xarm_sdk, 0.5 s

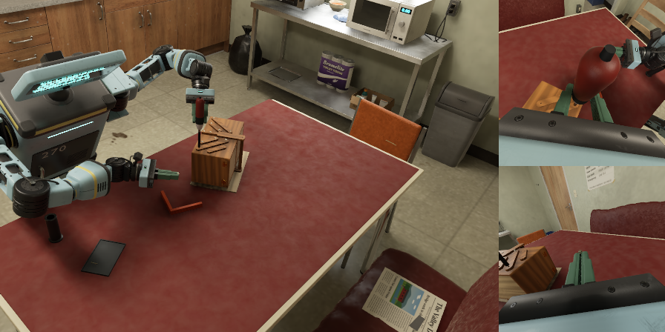R 512 194 209, 68 73 -10, 73 -68 0, 2. L 399 410 310, 54 -50 -68, -68 -73 0, 33. Base. Camera 1482 -586 1174, -51 63 -59, 73 68 8
right.set_servo_cartesian([511.7, 193.6, 209.2, 178.7, -84.1, 48.4])
right.set_gripper_position(14)
left.set_servo_cartesian([399.2, 409.6, 310.0, 179.8, -47.2, -42.9])
left.set_gripper_position(252)
base.move(0.0, 0.0, 0.0)

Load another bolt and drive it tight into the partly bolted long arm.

right.set_servo_cartesian([511.8, 193.7, 209.0, 178.7, -84.1, 48.3])
right.set_gripper_position(0)
left.set_servo_cartesian([399.8, 409.3, 304.7, 179.8, -47.3, -42.9])
left.set_gripper_position(175)
